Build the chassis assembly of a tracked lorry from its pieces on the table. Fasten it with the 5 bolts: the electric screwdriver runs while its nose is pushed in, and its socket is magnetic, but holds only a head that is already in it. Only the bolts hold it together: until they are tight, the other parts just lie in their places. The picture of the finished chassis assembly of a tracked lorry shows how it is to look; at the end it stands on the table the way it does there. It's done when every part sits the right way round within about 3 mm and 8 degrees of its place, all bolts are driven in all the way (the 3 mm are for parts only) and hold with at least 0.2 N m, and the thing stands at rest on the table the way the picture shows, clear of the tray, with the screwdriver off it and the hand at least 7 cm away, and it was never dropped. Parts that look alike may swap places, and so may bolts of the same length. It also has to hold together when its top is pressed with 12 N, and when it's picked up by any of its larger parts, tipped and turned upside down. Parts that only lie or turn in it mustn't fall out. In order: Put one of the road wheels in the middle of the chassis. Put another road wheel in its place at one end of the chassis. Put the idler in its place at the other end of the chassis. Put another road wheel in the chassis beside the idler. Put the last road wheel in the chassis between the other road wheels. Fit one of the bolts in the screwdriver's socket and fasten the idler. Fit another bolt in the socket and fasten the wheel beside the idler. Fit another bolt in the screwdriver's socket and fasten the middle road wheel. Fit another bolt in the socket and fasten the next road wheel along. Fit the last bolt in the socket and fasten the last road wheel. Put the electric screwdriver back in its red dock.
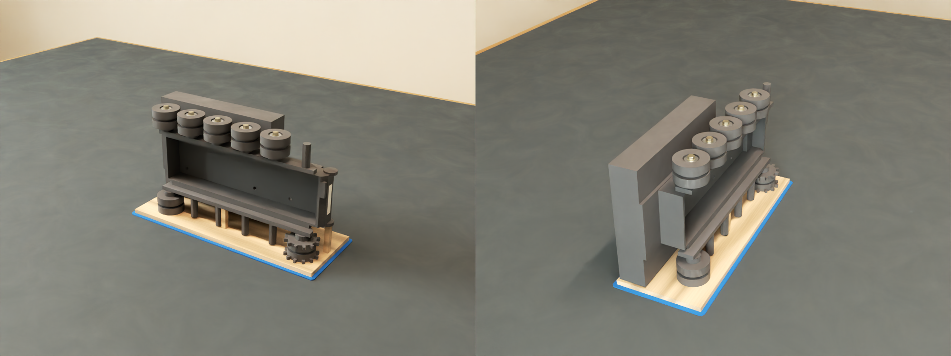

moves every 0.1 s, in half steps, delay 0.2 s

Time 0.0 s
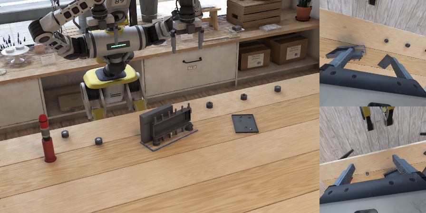C529 R435676707500600500593500536110e371654701 L526678692500600500593500536110e535656756

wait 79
R500496500 L500496500
R500486500e500486500 L500486500e500486500
R500472500e500470500 L500472500e502470501
R500460500e498458499 L500458500e502458501
R500450500e498450499 L500450500e502450501
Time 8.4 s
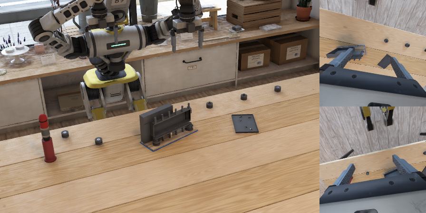C529 R435672707500600500593500536110e372651702 L526675692500600500593500536110e535653756

R500442500e500440500 L500442500e502440501
R500436500e498432499 L500436500e503434499
R500432500e499428494 L500432500e507428500
R500432500e498426489 L500432500e513426499
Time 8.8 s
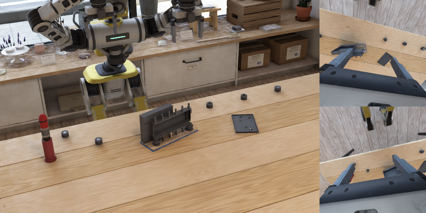C529 R435660707500600500593500536110e372639703 L526663692500600500593500536110e534641756

R500434500e495424485 L499434497e518424498
R500440500e496426481 L499438497e524426496
R500448500e496434473 L499446497e530430498
R500456500e495442471 L499456497e533438497
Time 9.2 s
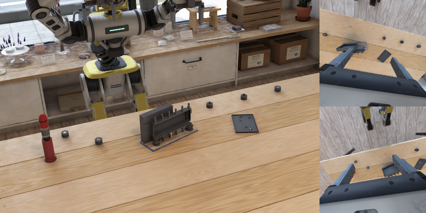C529 R435646707501600500593499536110e372626705 L526649693500600499593501536110e531629756

R500468500e496454469 L499468497e535450497
R500482500e495468471 L501482498e534466496
Re495482475 L502494497e528480497
hold
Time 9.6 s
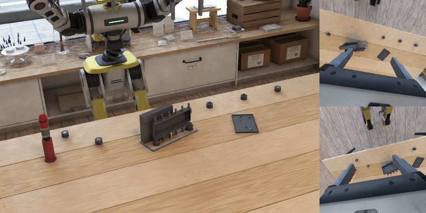C529 R435639707500600500593500536110e372619703 L526642693500600500593500536110e533620756

hold
hold
hold
hold
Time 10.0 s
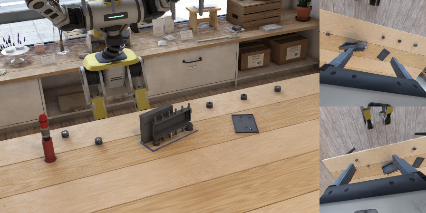C529 R435639707500600500593500536110e372618702 L526642692500600500593500536110e535619756

B502500502
R504500501500498500500 L506500506500498500500 B510500513
R517500499500494500500 L520500518500494500500 B523501530
R535500497500490500500 L539502532500490500500 B537502547
R544502498502486501500 L548504541502486501500e535498545 B546502558
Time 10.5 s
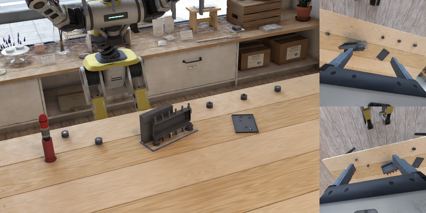C529 R438639705501600500592500539110e378618695 L530641694500600500592500539110e540620758

R535502501502488501500 L536502540502488501500 B551502564
R519500503500492500500 L518498531500492500500 B550503563
B544503556
R496498502498502499500 L497498493500502500500 B533502543
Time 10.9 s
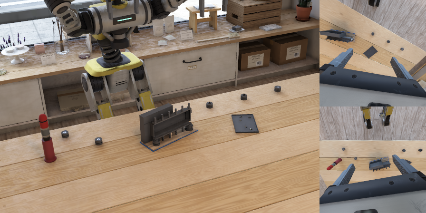C529 R466639691500600501581500559110e404617674 L557642701500600500581500559110e554619766

R479498499498508499500 L484498473500508500500 B519500526
R463498490500512500500 L471496453500512500500
R458498487500512500500 L467496448500512500500 B501500500
R468500491500510500500 L475500458501510498500
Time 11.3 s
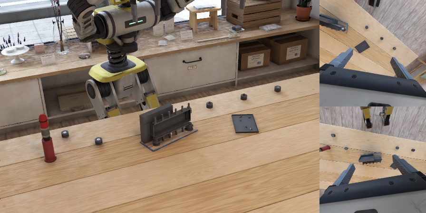C529 R485639683500600500573500569110e426617657 L575642704499600500573500569110e563619767

R486500496500506500500 L490502475500506500500 B503500497
R491500496500506500500 L493502481500506500500 B512500486
R480500494500508500500e475498502 L483498472500508500500 B526500469
R469502485500512500500 L472502451500512500500 B538499453
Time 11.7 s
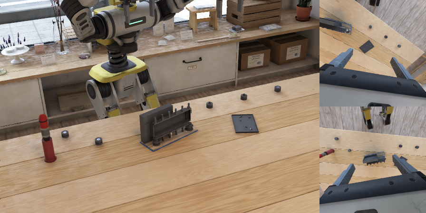C529 R479639680500600500578500562110e419618655 L570642693499600500578500562110e560619755

R467502485502512501500e462500504 L467504445500512500500 B544498445
R471500493502510501500 L470500461500510500500 B542497447
R487498501500504500500 L488498490 B533498458
R509498504500496500500 L513498516498496499500 B518499477
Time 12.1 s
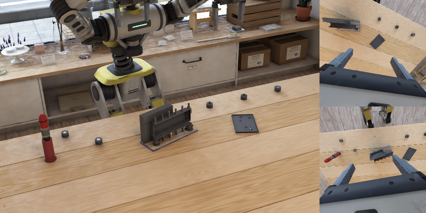C529 R471639665500600500589500546110e409618650 L563642661499600500589500546110e560619726

R532498506500488500500 L536498540498488499500
R539498509497486501500 L542496549498486499500
R529498507498490499500 L533498538500490500500
R514502500 L515502517
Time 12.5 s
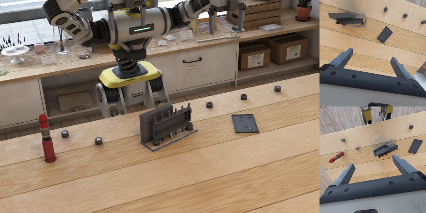C529 R471639656500600500591500542110e409617646 L563642648500600500591500542110e566619714

R505502496500498500500 L505502503502498501500
hold
hold
hold
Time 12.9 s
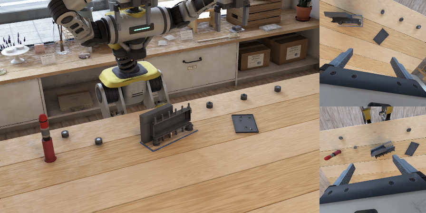C529 R474639657500600500589500545110e411617646 L566642652500600501589500545110e568619716

R500500500 L500500500
hold
L500500500
hold
hold
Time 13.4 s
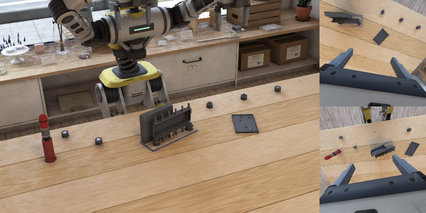C529 R474639657500600500589500545110e411617646 L566642652500600501589500545110e568619716

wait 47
R493506496500504500500 L503504509500498500500
R485516490500510500460e476502504 L509510520500494500460e516492530
R473538482500522500460e452500512 L518528538500488500460e530488556
R461560475500532500460e433502518 L523550556500482500460
R456580472500538500478e429518513 L527570565500478500481
